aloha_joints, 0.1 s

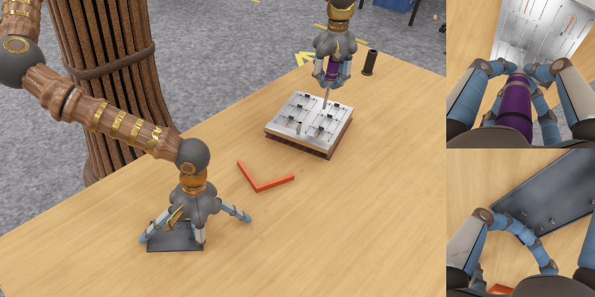R joints 39 76 -110 71 82 -66 -113, 771 -287 763, 0 0 -100, -87 50 0, 0, tips 0 -7 163, 142 0 161, 0 8 163, -141 0 162. L joints 52 64 -77 95 62 -101 118, 727 324 950, 5 1 -100, -15 -99 -2, 19, tips 0 20 177, 22 0 178, 1 -18 177, -17 0 178. Torso joints 367. Base. Camera 1260 -660 1630, -53 51 -68, 69 72 0
[0.910, 1.116, -1.352, 1.666, 1.084, -1.768, 2.056, 0.10, 0.000, 0.020, 0.177, 0.022, 0.000, 0.178, 0.001, -0.018, 0.177, -0.017, 0.000, 0.178, 0.676, 1.324, -1.927, 1.239, 1.439, -1.153, -1.979, 0.00, 0.000, -0.007, 0.163, 0.142, 0.000, 0.161, 0.000, 0.008, 0.163, -0.141, 0.000, 0.162, 0.367, 0.000, 0.000, 0.000]

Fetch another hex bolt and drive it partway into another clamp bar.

[0.911, 1.117, -1.351, 1.667, 1.085, -1.769, 2.057, 0.02, 0.003, 0.002, 0.166, -0.011, 0.004, 0.155, 0.004, 0.005, 0.162, 0.002, -0.003, 0.166, 0.677, 1.325, -1.927, 1.242, 1.438, -1.154, -1.977, 0.00, 0.000, -0.005, 0.161, 0.134, 0.000, 0.167, 0.000, 0.004, 0.160, -0.137, 0.000, 0.165, 0.367, 0.000, 0.000, 0.000]
